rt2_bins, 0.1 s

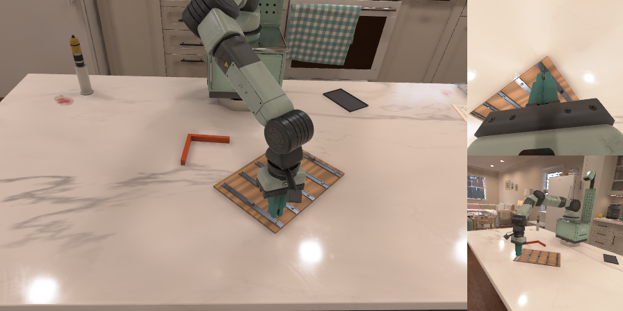R 604 47 46, 0 0 -100, 30 -95 0, 4. Camera 1155 -93 649, -78 5 -62, 3 100 4

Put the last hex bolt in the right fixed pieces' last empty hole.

0 129 128 127 128 128 128 255
